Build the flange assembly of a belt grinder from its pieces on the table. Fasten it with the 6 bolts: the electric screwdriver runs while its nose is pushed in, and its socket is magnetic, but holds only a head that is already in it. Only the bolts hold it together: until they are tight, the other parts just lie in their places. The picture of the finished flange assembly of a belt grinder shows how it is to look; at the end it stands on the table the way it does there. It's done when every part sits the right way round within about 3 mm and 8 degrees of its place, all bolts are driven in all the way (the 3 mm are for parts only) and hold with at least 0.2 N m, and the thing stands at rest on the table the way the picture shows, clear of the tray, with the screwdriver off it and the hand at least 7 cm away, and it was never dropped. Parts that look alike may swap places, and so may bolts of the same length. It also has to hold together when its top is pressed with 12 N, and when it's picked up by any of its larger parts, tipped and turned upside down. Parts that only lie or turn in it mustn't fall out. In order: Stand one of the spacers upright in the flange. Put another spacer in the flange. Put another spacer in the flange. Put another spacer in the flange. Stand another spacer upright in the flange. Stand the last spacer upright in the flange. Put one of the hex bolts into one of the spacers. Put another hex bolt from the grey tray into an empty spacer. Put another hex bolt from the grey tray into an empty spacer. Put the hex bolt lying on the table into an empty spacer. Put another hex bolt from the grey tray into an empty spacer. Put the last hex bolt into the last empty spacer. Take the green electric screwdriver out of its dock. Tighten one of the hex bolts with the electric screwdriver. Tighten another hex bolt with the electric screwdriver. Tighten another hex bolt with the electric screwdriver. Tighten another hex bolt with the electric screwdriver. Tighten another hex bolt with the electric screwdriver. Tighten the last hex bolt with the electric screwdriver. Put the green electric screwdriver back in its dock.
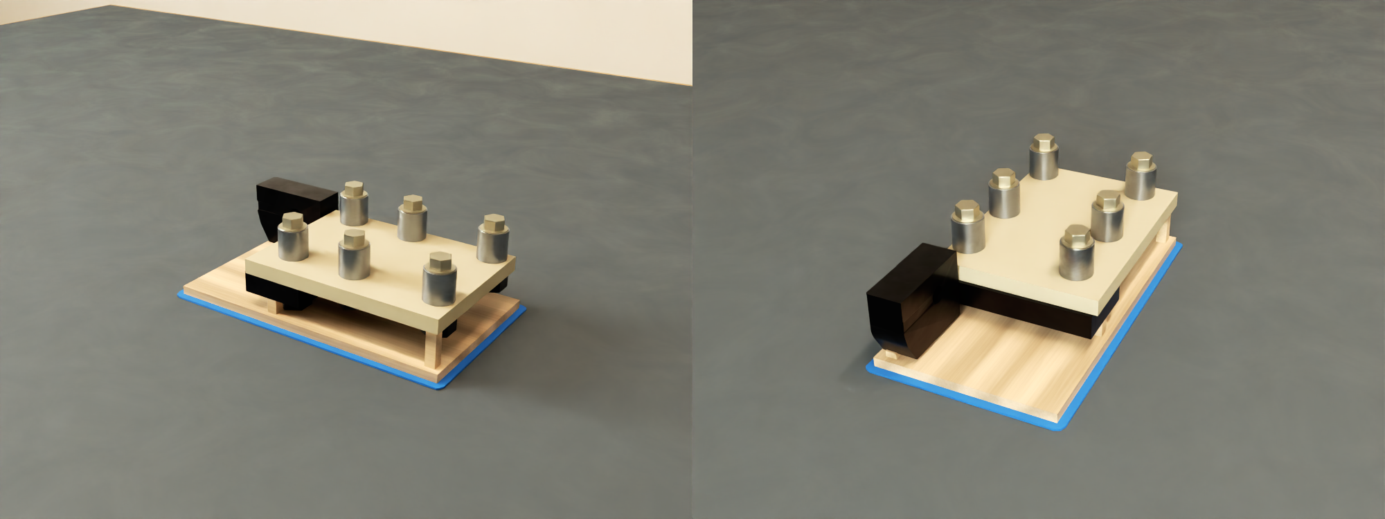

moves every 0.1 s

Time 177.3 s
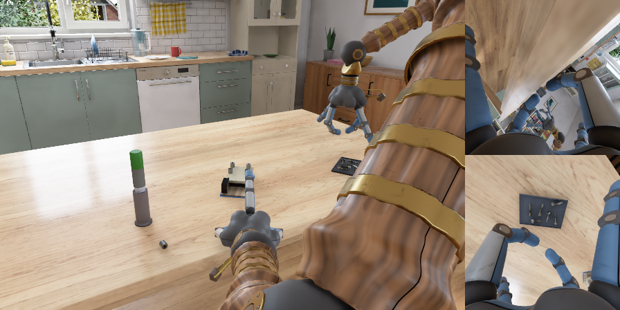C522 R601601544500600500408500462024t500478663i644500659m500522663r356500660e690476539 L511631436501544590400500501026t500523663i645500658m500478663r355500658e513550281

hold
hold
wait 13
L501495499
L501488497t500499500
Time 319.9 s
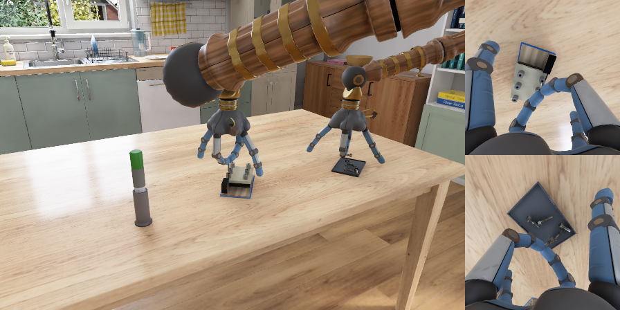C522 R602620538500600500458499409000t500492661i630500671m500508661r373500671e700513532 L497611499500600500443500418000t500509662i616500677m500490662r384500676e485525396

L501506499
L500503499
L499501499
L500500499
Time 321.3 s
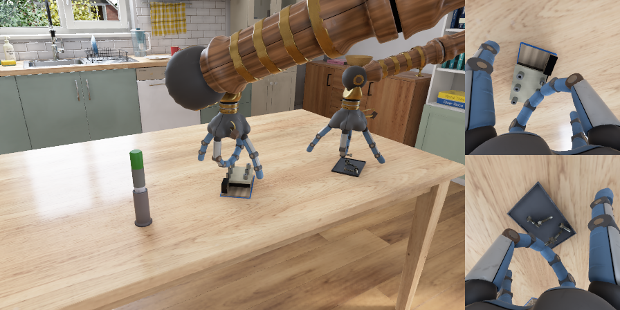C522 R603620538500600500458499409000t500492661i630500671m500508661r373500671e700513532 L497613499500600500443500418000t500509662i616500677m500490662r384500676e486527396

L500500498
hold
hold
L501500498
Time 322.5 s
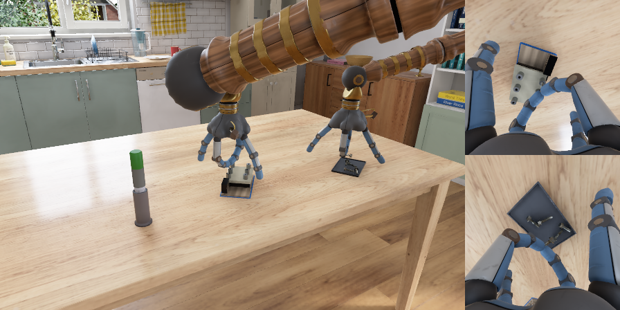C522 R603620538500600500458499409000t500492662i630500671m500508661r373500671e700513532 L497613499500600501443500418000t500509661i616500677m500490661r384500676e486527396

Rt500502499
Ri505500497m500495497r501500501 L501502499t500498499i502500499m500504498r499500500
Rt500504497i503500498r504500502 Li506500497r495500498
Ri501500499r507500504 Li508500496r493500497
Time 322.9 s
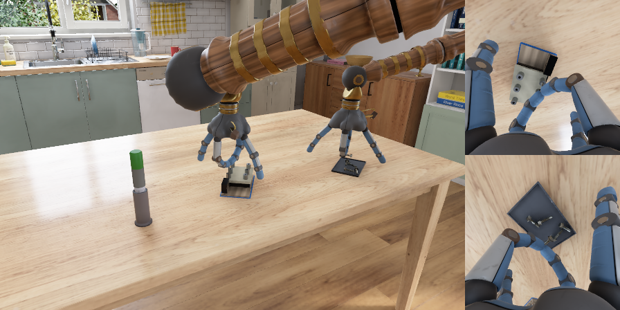C522 R603620538500600500458499409000t500491662i632500669m500508661r375500673e700513532 L497613499500600501443500418000t500509662i619500676m500491661r381500676e486527396

Ri498500501m500494496r507500504 Li508500496r493500496
Ri496500502r507500503 Li506500497r494500497
Ri495500503r505500502
Ri494500504
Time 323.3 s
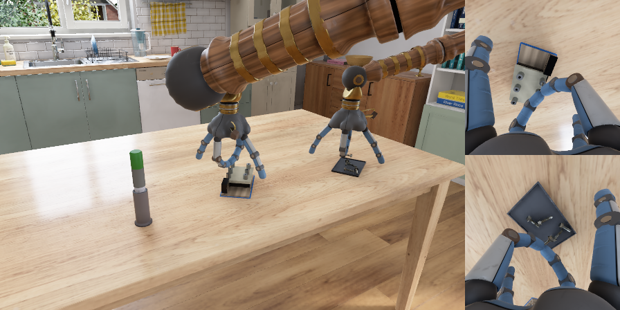C522 R603620538500600500458499409000t500491663i627500672m500508662r383500676e700513532 L497613499500600501443500418000t500509662i625500672m500491661r374500672e486527396

Ri493500504 Li502500499r499500499
Ri495500502
Ri498500501
Ri498500501r501500501
Ri496500502 L500500499r499500500
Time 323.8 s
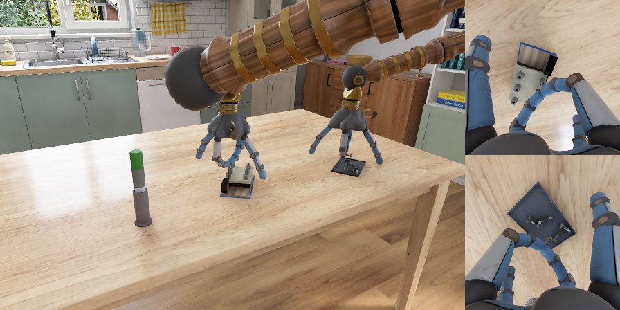C522 R603620538500600500458499409000t500491663i622500675m500508661r384500677e700513532 L497613499500600501443500418000t500509662i627500672m500491661r374500671e486527396

Ri497500501 L500495498
Ri498500501 L500490498t500497498
Ri498500501 L498485498
Ri497500501 L498485498
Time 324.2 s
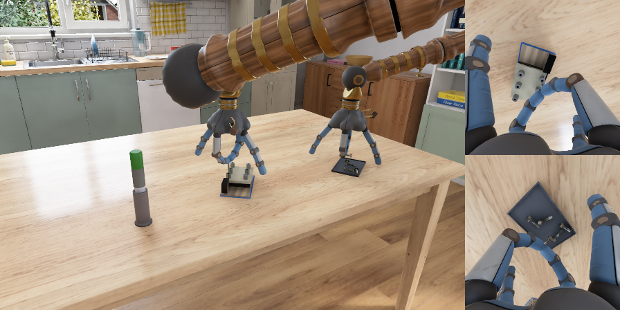C522 R602620538500600500458499409000t500491663i618500676m500508661r384500677e700513532 L497609499500600501443500418000t500509662i627500672m500491662r373500671e485526395

Ri498500500 L497486498
Ri499500500 L498490499499500500500
Ri499500500 L499495499
hold
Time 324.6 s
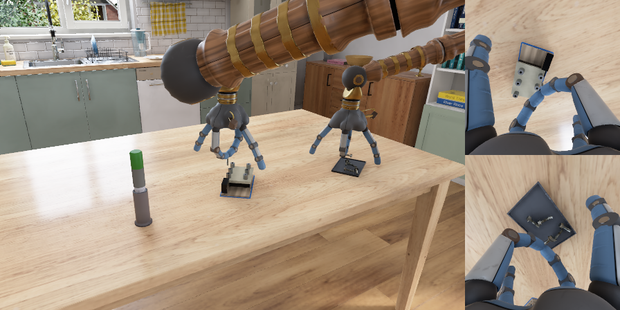C522 R603620538500600500458499409000t500491663i615500677m500508661r384500677e700513532 L496606499500600500443500418000t500509662i627500672m500491662r373500671e484524395

hold
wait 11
Lm501503498
hold
hold
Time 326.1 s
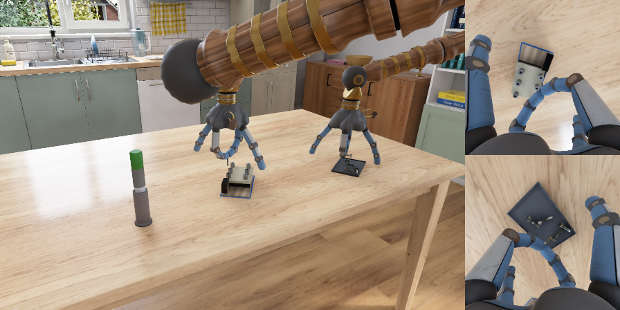C522 R603620538500600500458499409000t500491663i615500677m500508661r384500677e700513532 L496606499500600500443500418000t500509662i627500672m500490662r373500671e484524395

hold
hold
Lm500503498
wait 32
Lm500503499
hold
hold
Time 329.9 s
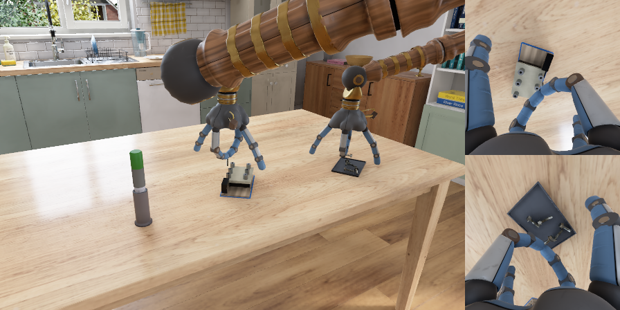C522 R602620538500600500458499409000t500491663i615500677m500508661r384500677e700513532 L496606499500600500443500418000t500509662i627500672m500490662r373500671e484524395

Lt500496497m500503498
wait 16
Lt500497498
hold
Lm500504497
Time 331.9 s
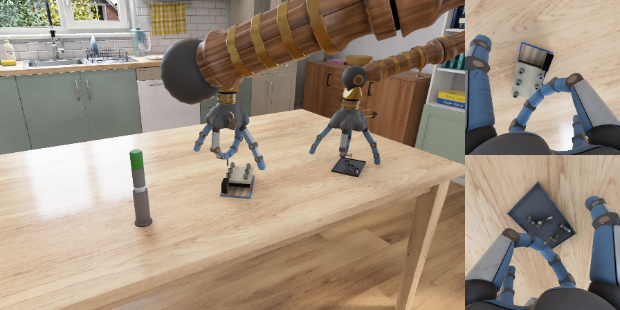C522 R602620538500600500458499409000t500491663i615500677m500508661r384500677e700513532 L496606499500600500443500418000t500509662i627500672m500490662r373500671e484524395

hold
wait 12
L500500499
L501504499e501499503
L502508499
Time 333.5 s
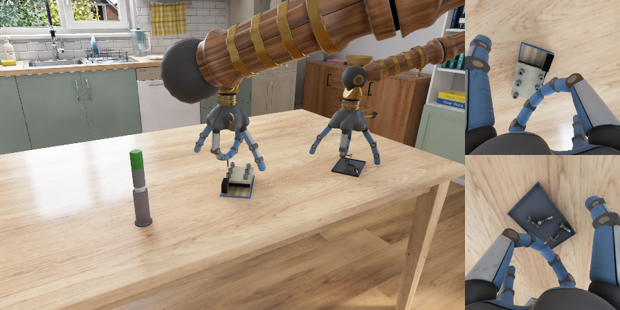C522 R603620538500600500458499409000t500491663i615500677m500508661r384500677e700513532 L496608499500600499443500418000t500509662i627500672m500490662r373500671e484524396

L502509499
L502509499
L501508499
L500507499
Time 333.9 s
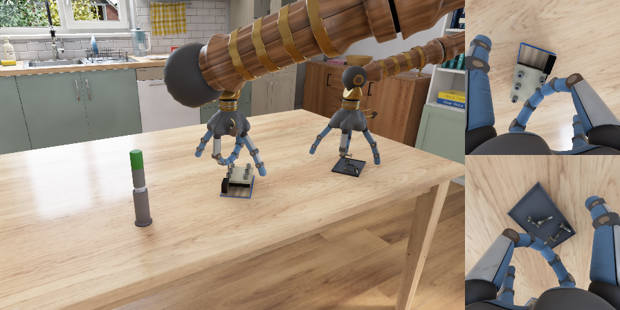C522 R603620538500600500458499409000t500491663i615500677m500508661r384500677e700513532 L497612499500600500443500418000t500509662i627500672m500490662r373500671e485525396

L500504499
L500501499
hold
L499500498
L500500498
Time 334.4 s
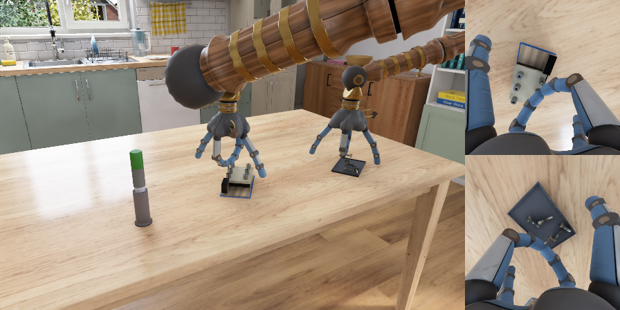C522 R603620538500600500458499409000t500491663i615500677m500508661r384500677e700513532 L497613499500600500443500418000t500509662i627500672m500490662r373500671e486526396

hold
L501499499
hold
hold
L500500499
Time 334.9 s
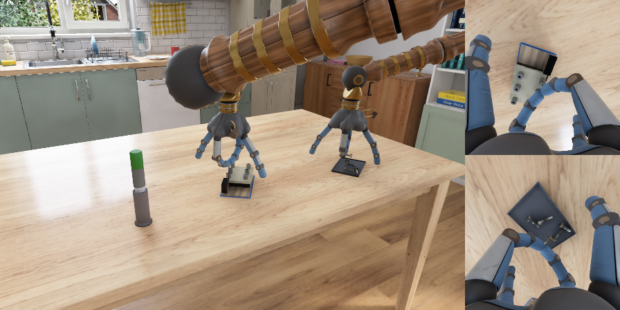C522 R603620538500600500458499409000t500491663i615500677m500508661r384500677e700513532 L497613499500600500443500418000t500509662i627500672m500490662r373500671e486526396

hold
L499500499
L499499498m499504497
hold
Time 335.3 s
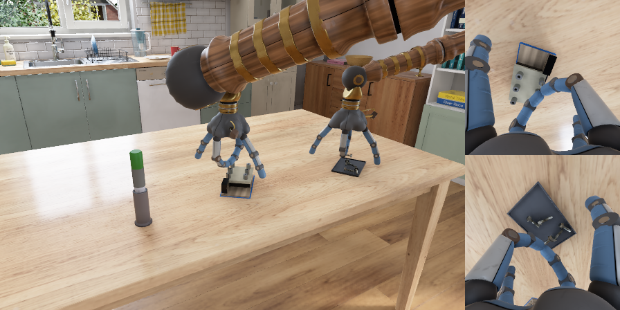C522 R602620538500600500458499409000t500491663i615500677m500508661r384500677e700513532 L497613499500600500443500418000t500509662i627500672m500490662r373500671e486526396

L500499497
L501500498
Lm500504497
L501499500
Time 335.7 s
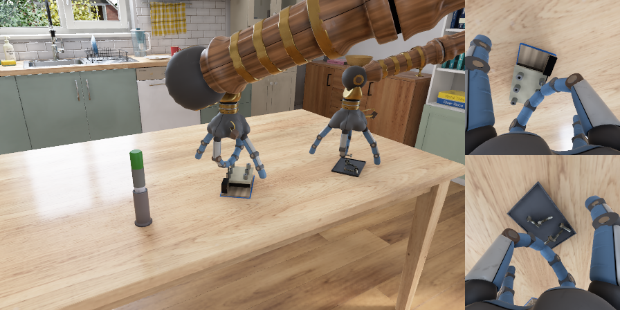C522 R602620538500600500458499409000t500491663i615500677m500508661r384500677e700513532 L497613499500600500443500418000t500509662i627500672m499490662r373500671e486527396

L501499500
hold
L499500499
hold
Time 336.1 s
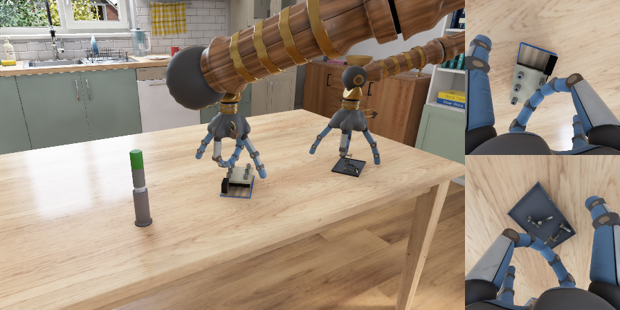C522 R603620538500600500458499409000t500491663i615500677m500508661r384500677e700513532 L497614499500600500443500418000t500509662i627500672m499490662r373500671e486527397

L499500498
hold
L500499497
L501499498
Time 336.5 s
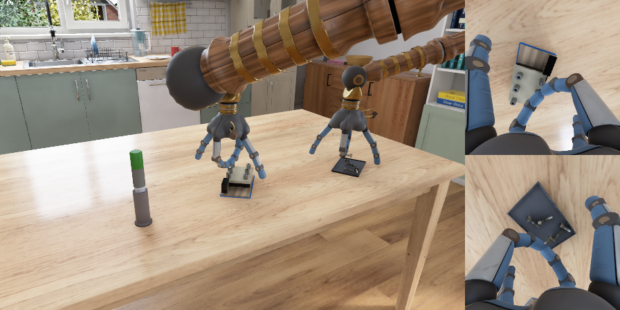C522 R602620538500600500458499409000t500491663i615500677m500508661r384500677e700513532 L497614499500600500443500418000t500509662i627500672m499490662r373500671e486527396

hold
L500500500
hold
hold
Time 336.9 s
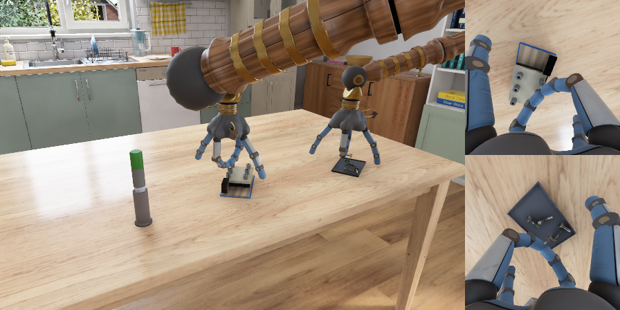C522 R603620538500600500458499409000t500491663i615500677m500508661r384500677e700513532 L497614499500600500443500418000t500509662i627500672m499490662r373500671e486527397

hold
hold
hold
hold
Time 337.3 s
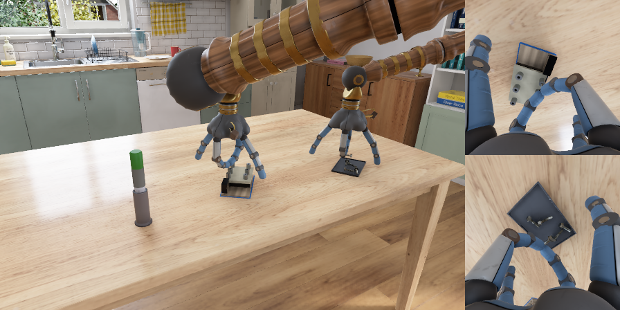C522 R602620538500600500458499409000t500491663i615500677m500508661r384500677e700513532 L497614499500600500443500418000t500509662i627500672m499490662r373500671e486527396

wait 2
Lm501505497
L500500498
L500502498
L500503499
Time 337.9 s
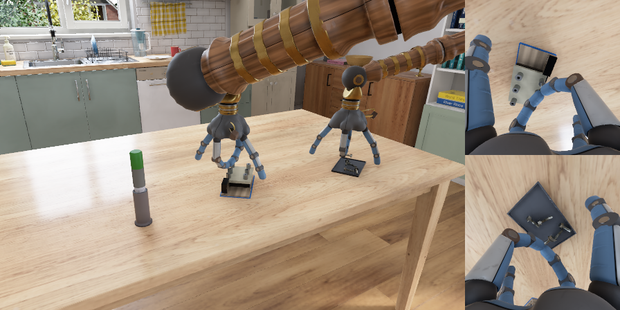C522 R603620538500600500458499409000t500491663i615500677m500508661r384500677e700513532 L497614499500600500443500418000t500509662i627500672m500490662r373500671e486527396

L500503499
L501503499
L501503498
L500503498
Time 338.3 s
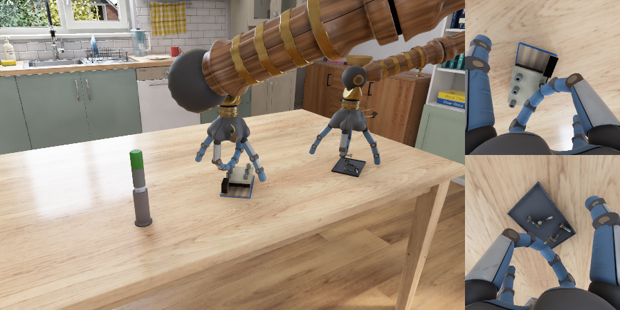C522 R603620538500600500458499409000t500491663i615500677m500508661r384500677e700513532 L497616499500600500443500418000t500509662i627500672m500490662r373500671e487528397

L500503498
Rm500494495 L500502498
hold
hold
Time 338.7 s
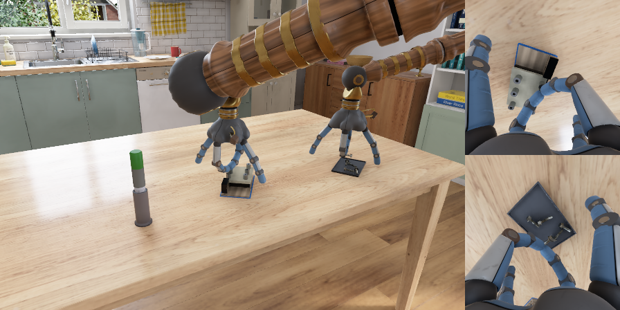C522 R602620538500600500458499409000t500491663i615500677m500508661r384500677e700513532 L497617499500600500443500418000t500509662i627500672m500490662r373500671e487529396

hold
hold
L500499499
hold
hold
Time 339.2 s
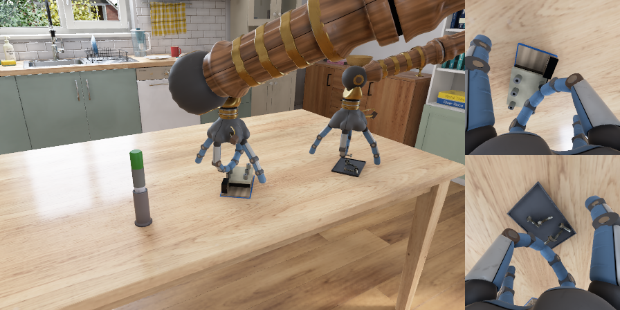C522 R603620538500600500458499409000t500491663i615500677m500508661r384500677e700513532 L497617499500600500443500418000t500509662i627500672m500490662r373500671e487529396

hold
hold
L500500499m500505496
L501502499
L501503499
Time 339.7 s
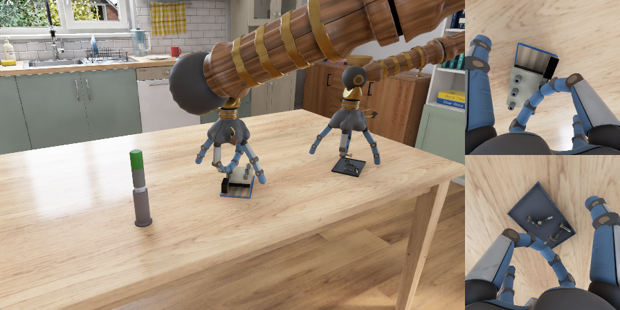C522 R602620538500600500458499409000t500491663i615500677m500508661r384500677e700513532 L497618499500600500443500418000t500509662i627500672m500490662r373500671e487529397

L500503498t500498498m500504497
L500501498t500499499m500502499
Lt500501500m500499500
Lt500501500
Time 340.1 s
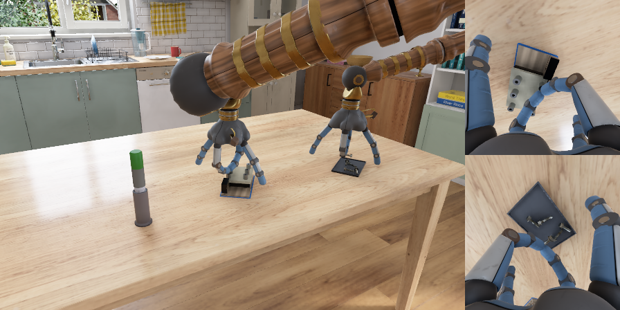C522 R603620538500600500458499409000t500491663i615500677m500508661r384500677e700513532 L497619499500600500443500418000t500510662i627500672m500490662r373500671e487529397

Lt500502500m500498500
Lt500503500m500497500
Lt500506500i501500499m500494500r499500499
Lt500509500i510500494m500490500r490500494
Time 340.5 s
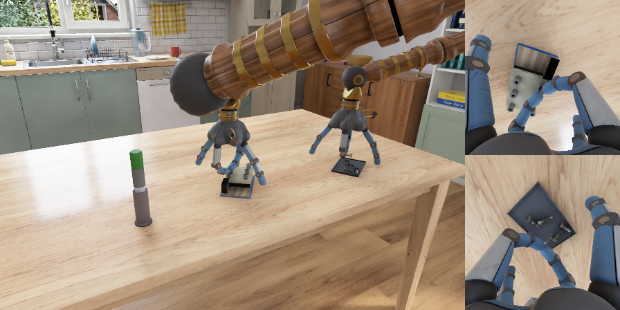C522 R602620538500600500458499409000t500491663i615500677m500508661r384500677e700513532 L497619499500600500443500418009t500514662i627500671m500486662r372500671e487529397

Li514500490m500492501r486500490
Li514500490r486500490
Lr494500495
Li509500492r491500492
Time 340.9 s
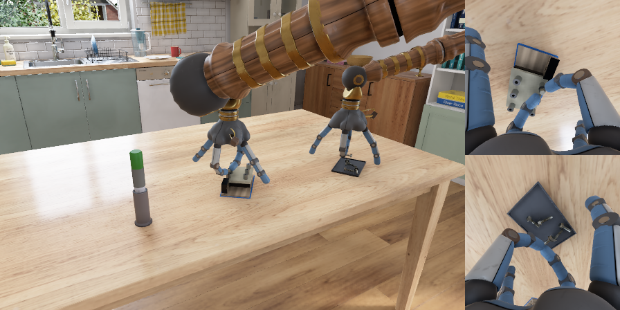C522 R603620538500600500458499409000t500491663i615500677m500508661r384500677e700513532 L497619499500600500443500418021t500520662i640500663m500480663r359500662e487529397

Li505500496r495500495
Li505500496
Li504500496
Li502500498r499500499
Li502500498
Li504500496
Li504500496
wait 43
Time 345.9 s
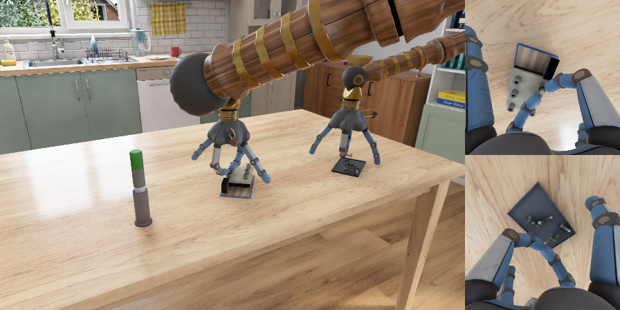C522 R603620538500600500458499409000t500491663i615500677m500508661r384500677e700513532 L497619499500600500443500418021t500520662i643500660m500480663r354500658e487529397

R498497499500502499500
R495494498499506497500
R489490498497511494500
R482486498495517492500
